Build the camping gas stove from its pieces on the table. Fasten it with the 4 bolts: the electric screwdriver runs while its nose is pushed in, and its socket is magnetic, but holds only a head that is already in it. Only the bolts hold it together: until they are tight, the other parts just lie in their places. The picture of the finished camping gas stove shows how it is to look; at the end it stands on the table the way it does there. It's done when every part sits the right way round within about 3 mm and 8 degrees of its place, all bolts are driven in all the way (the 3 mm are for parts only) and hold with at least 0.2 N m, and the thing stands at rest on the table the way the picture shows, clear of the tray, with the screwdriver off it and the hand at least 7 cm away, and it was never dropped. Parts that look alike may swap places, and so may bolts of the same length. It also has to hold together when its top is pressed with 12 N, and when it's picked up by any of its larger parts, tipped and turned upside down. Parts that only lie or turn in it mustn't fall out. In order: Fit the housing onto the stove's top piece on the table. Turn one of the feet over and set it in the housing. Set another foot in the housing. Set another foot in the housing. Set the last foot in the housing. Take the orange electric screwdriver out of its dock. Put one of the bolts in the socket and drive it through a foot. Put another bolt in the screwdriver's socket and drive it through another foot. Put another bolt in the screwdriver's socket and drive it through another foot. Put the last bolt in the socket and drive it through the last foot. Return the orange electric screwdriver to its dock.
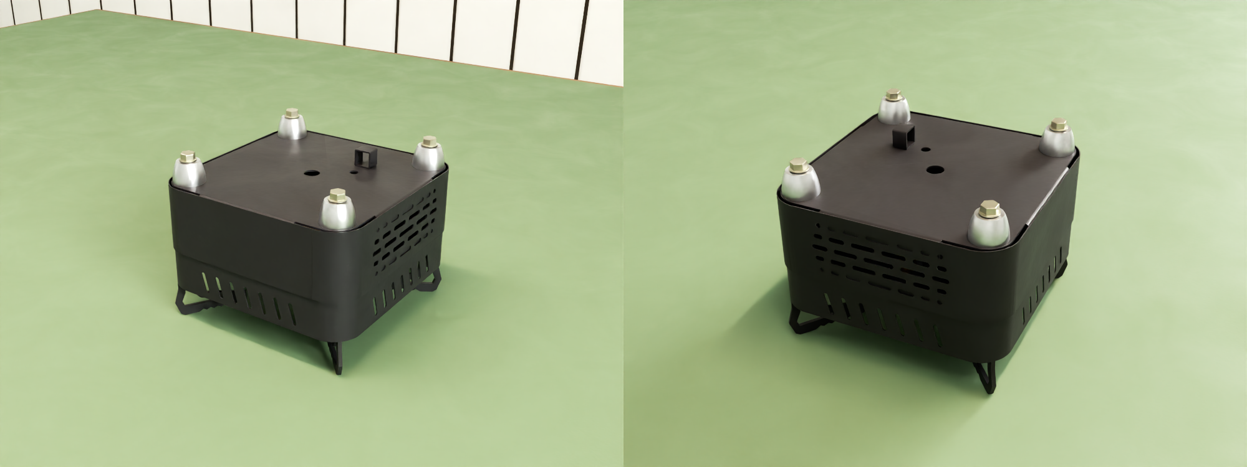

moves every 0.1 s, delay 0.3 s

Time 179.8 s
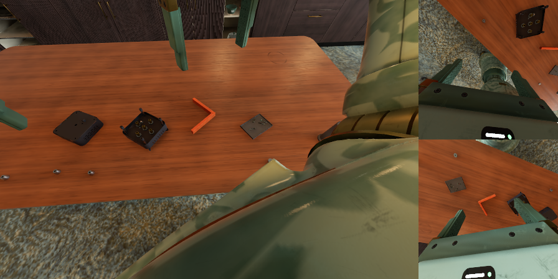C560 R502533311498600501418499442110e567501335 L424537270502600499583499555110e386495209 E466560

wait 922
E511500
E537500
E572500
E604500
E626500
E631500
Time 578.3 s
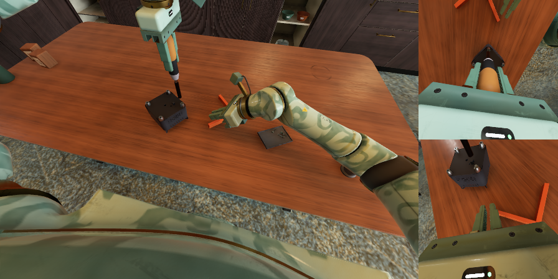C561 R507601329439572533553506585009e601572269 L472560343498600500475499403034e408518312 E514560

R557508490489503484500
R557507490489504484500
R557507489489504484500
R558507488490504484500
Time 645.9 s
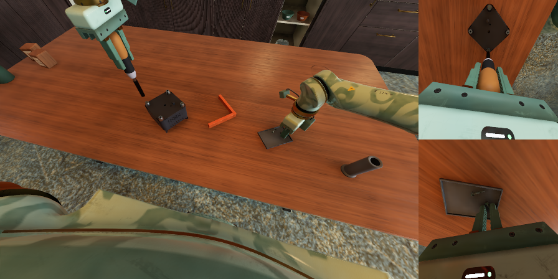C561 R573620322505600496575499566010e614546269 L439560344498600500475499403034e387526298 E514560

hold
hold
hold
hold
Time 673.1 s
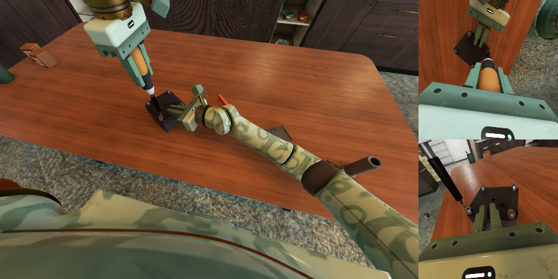C561 R463599336415529543545498589010e570589271 L458558325498600500475499403034e391520302 E514560

hold
hold
hold
hold
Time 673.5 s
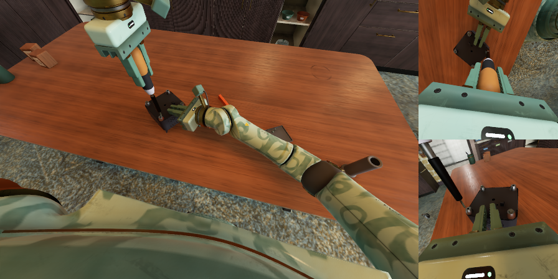C561 R463599336415529544545498589010e570589271 L458558325498600500475499403034e391520302 E514560

hold
hold
hold
hold
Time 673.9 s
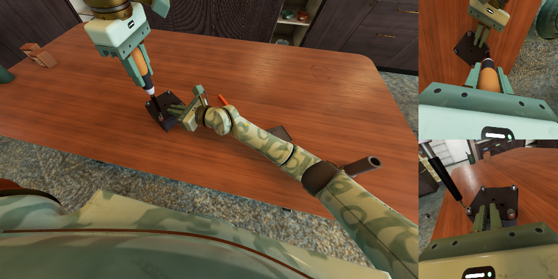C561 R463599336415529544545498589010e570589271 L458558325498600500475499403034e391520302 E514560

hold
hold
hold
hold
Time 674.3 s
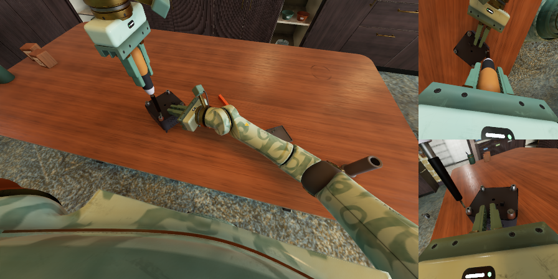C561 R463599336415529544545498589010e570589271 L458558325498600500475499403034e391520302 E514560

hold
hold
hold
hold
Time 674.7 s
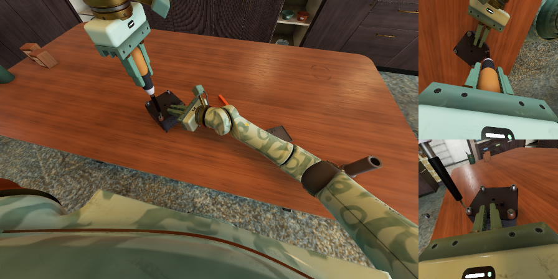C561 R463599336415529544545498589010e570589271 L458558325498600500475499403034e391520302 E514560

hold
hold
hold
hold
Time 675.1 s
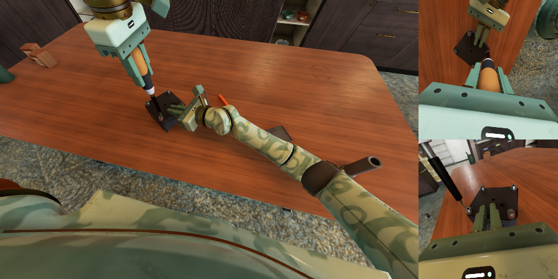C561 R463599336415529544545498589010e570589271 L458558325498600500475499403034e391520302 E514560

hold
hold
hold
hold
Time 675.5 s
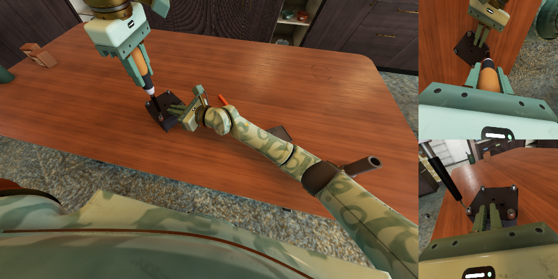C561 R463599336415529544545498589010e570589271 L458558325498600500475499403034e391520302 E514560

hold
hold
hold
hold
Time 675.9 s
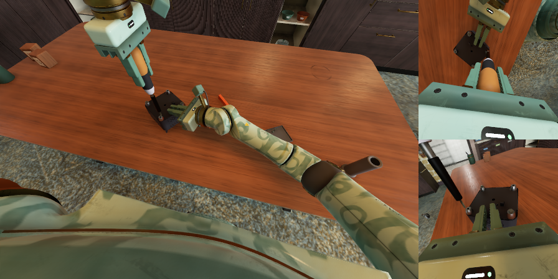C561 R463599336415529544545498589010e570589271 L458558325498600500475499403034e391520302 E514560

hold
hold
hold
hold
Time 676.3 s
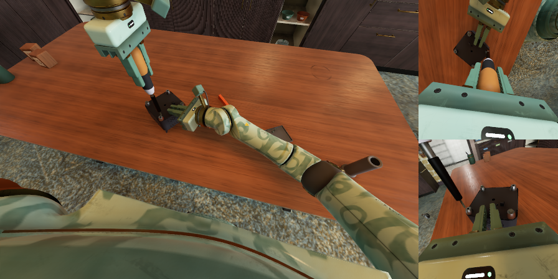C561 R463599336415529544545498589010e570589271 L458558325498600500475499403034e391520302 E514560

hold
hold
hold
hold
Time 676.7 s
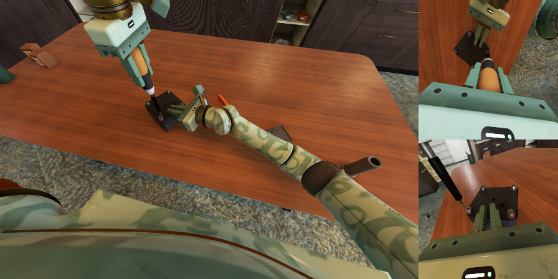C561 R463599336415529544545498589010e570589271 L458558325498600500475499403034e391520302 E514560

hold
hold
hold
hold
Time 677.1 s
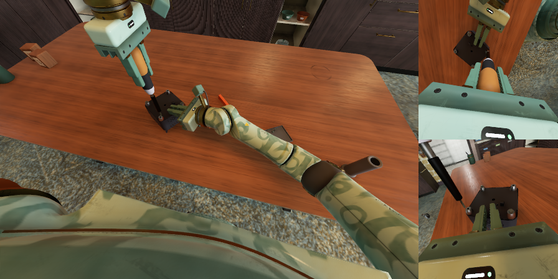C561 R463599336415529544545498589010e570589271 L458558325498600500475499403034e391520302 E514560

hold
hold
hold
hold
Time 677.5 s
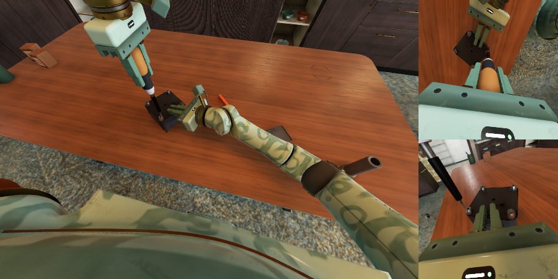C561 R463599336415529544545498589010e570589271 L458558325498600500475499403034e391520302 E514560

hold
hold
hold
hold
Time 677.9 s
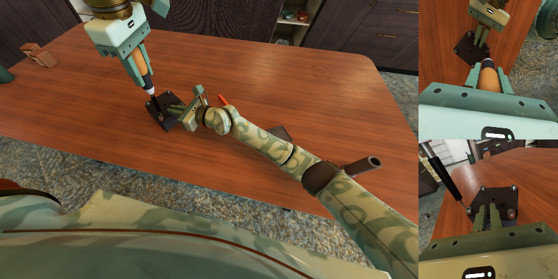C561 R463599336415529544545498589010e570589271 L458558325498600500475499403034e391520302 E514560

hold
hold
L498500501
L496501502
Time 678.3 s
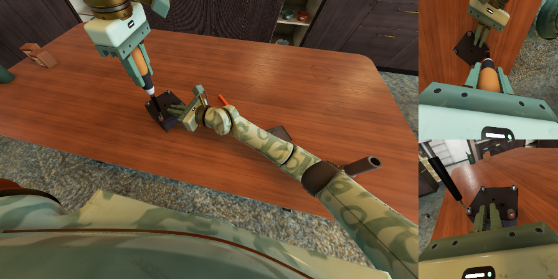C561 R463599336415529544545498589010e570589271 L458558325498600500475499403034e391520302 E514560

L495502503
L496503502
L497504502
L499505501
